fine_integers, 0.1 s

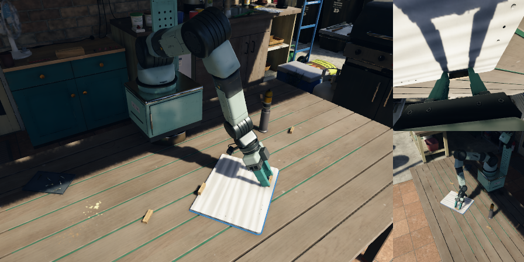R 474 136 27, 46 29 -84, -53 85 0, 46. Camera 930 -479 697, -69 47 -55, 56 83 1
47422,13563,2654,-7133,24867,2124,4591

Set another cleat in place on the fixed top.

47423,13564,2556,-7138,24880,2110,5691
